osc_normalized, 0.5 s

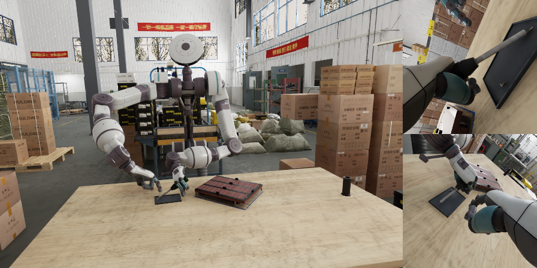R 667 -288 99, 0 0 -100, -26 97 0, 0, tips 44 95 117, 40 136 149, 8 50 80. L 556 -63 30, 34 52 -78, -94 15 -30, 0, tips 48 -77 128, 30 -50 82, 8 -50 81. Base. Camera 1887 -155 630, -97 13 -19, 14 99 -3

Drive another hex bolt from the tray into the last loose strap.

[0.000, 0.000, 0.000, 0.000, 0.000, 0.000, 1.00, 0.000, 0.000, 0.000, 0.000, 0.000, 0.000, 0.000, 0.000, 0.000, -0.004, -0.022, -0.027, 0.000, 0.000, 0.000, 1.00, 0.000, 0.000, 0.000, 0.000, 0.000, 0.000, 0.000, 0.000, 0.000, 0.000, 0.000, 0.000]
